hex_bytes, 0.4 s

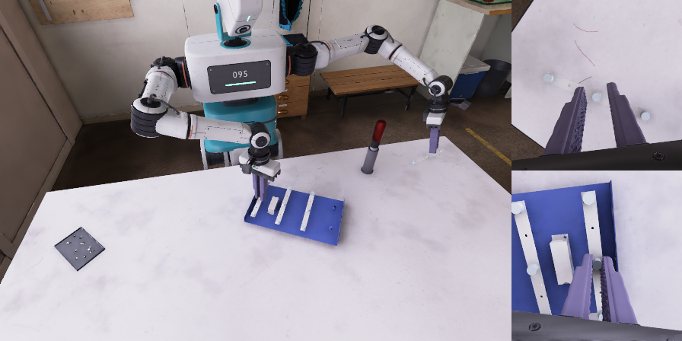R -10 749 684, 0 100 0, -83 0 56, 11. L 695 746 918, 21 97 -15, -58 0 -82, 27. Base. Camera 801, -2 68 74, 100 4 0

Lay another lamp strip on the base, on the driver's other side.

7F680086D8017F2800FF3800800800800800800C7D800800800
